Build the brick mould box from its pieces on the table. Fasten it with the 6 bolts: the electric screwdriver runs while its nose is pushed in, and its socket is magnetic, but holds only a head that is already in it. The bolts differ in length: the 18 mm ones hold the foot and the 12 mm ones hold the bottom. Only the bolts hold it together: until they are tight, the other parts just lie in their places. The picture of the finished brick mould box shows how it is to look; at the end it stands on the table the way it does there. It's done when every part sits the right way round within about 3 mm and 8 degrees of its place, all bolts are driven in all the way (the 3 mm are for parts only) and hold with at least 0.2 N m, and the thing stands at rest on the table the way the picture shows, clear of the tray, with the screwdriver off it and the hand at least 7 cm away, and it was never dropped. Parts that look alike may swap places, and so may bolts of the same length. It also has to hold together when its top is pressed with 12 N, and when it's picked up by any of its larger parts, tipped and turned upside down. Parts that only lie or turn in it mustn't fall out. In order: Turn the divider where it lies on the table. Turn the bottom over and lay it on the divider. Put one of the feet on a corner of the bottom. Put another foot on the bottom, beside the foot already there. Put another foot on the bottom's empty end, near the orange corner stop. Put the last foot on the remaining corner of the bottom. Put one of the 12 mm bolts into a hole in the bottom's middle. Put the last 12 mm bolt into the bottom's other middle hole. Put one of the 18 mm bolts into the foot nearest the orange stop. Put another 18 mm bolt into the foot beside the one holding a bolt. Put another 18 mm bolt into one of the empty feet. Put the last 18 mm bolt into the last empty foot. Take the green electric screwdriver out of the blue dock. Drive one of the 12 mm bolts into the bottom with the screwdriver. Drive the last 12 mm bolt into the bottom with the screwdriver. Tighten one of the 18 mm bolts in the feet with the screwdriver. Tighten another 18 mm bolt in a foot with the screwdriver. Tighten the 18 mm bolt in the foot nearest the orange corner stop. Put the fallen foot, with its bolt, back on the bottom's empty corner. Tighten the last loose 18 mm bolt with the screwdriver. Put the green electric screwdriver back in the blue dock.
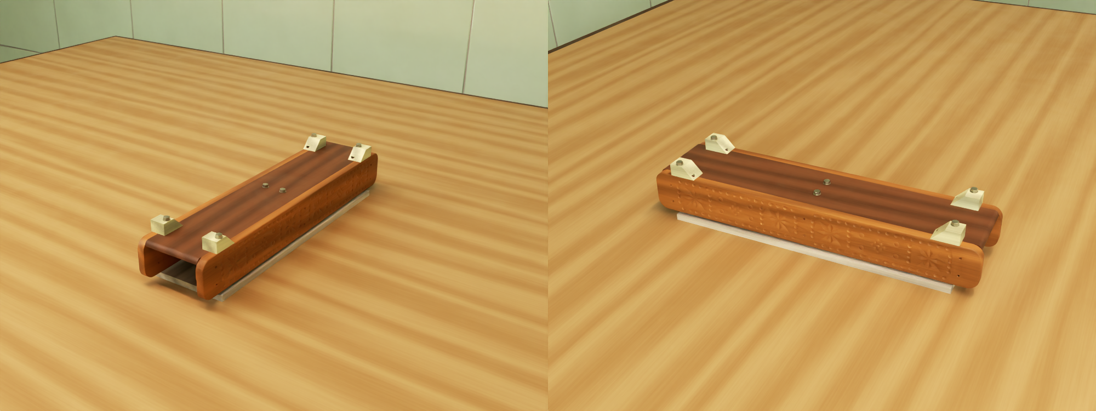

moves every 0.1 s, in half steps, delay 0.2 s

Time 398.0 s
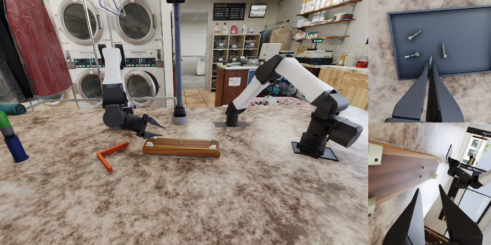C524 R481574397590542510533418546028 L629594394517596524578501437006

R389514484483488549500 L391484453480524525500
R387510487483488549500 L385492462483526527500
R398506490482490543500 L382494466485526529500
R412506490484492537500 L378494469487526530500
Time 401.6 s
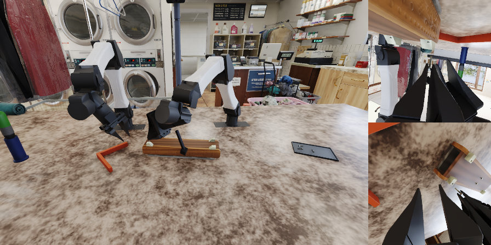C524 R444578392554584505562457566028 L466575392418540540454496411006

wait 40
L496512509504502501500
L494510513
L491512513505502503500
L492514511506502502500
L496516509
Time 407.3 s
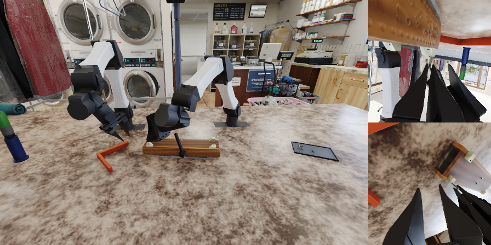C524 R444578392554584505562457566028 L465578393417538541453495412006

L502526504505500496500
hold
hold
hold
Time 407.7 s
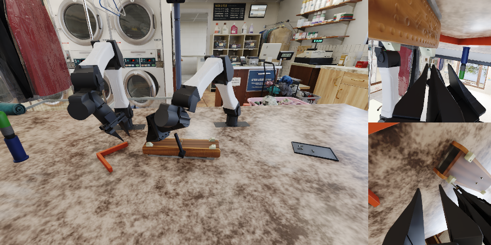C524 R444578392554584505562457566028 L464578393417538541454495412006

hold
hold
hold
hold
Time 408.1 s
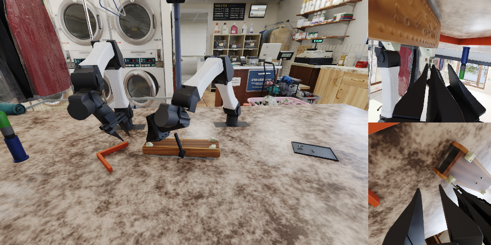C524 R444578392554584505562457566028 L464578393417538541454495411006

hold
hold
hold
hold
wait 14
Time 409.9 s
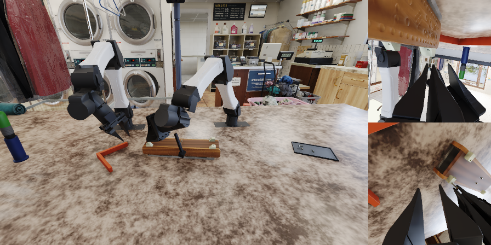C524 R444578392554584505562457566028 L464578393417538541454495411006

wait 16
L502524504
L505504496500500497500
L505478489496498499500
L504470491493498500500
hold
L503492492496498499500
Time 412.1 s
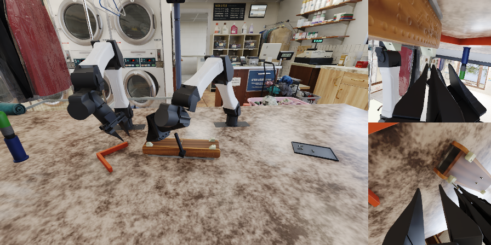C524 R444578392554584505562457566028 L465577393417539541454495411006

L502512494498500499500
L501520496501500498500
L501524496
L498526499
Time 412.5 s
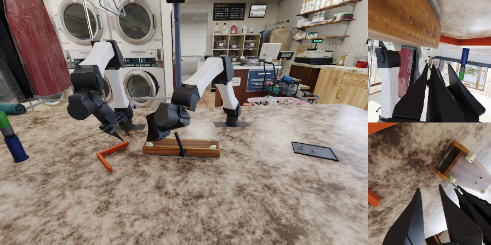C524 R444578392554584505562457566028 L465578393418540541454495411006

L498526503
L505514503
L509498504500500500500
L506508509502500497500
